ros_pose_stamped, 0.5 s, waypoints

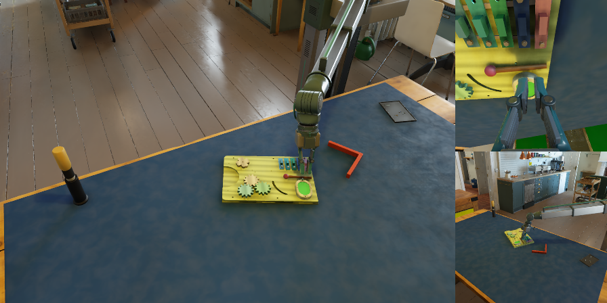R 718 -800 63, 33 -12 -94, 46 89 4, 9. Base. Camera 1315 -1388 872, -66 33 -67, 45 89 0
pose: {position: {x: 0.7180, y: -0.7997, z: 0.0633}, orientation: {x: 0.234, y: 0.956, z: -0.022, w: 0.175}}
gripper: {position: 0.0086}
base: {forward: 0.0000, left: 0.0000, turn_left: 0.000}

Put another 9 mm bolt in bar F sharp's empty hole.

pose: {position: {x: 0.6800, y: -0.6153, z: 0.0704}, orientation: {x: 0.069, y: 0.997, z: 0.014, w: -0.026}}
gripper: {position: 0.0116}
